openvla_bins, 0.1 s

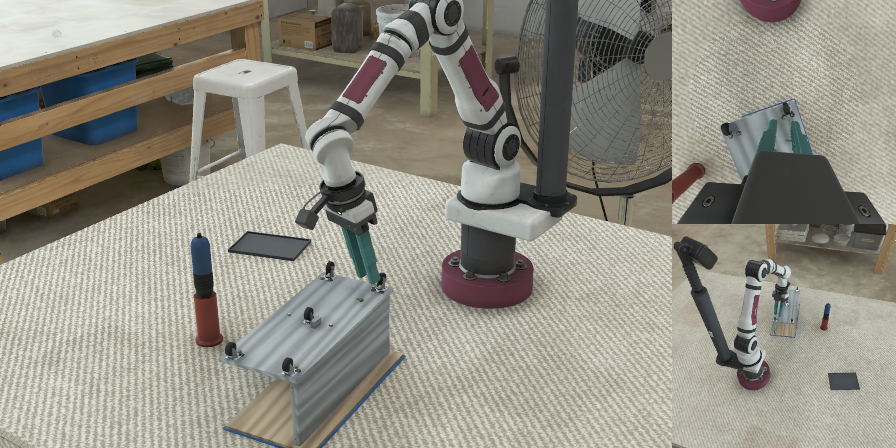R 50 78 1600, 25 83 51, 60 28 -75, 20. Camera 887, -3 -91 -41

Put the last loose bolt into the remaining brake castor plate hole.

127 124 127 127 121 114 63
